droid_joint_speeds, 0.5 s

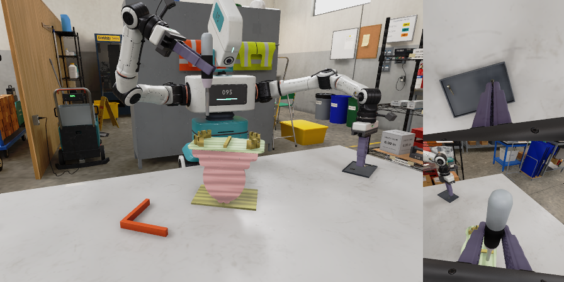R joints 97 42 -41 67 -77 93 -25, 585 -212 401, 41 72 -56, 87 -50 -1, 32. L joints 113 51 -125 70 -70 77 38, 550 417 40, 4 -1 -100, 41 -91 3, 2. Torso joints 212. Base. Camera 1328 -427 409, -92 27 -27, 29 96 0

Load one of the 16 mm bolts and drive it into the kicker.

[0.01, -0.11, -0.10, 0.43, -0.16, -0.23, 0.56, 1.00, 0.18, 0.46, 0.21, 0.90, -0.23, -0.54, -0.13, 1.00, 0.000, 0.000, 0.000, 0.000]
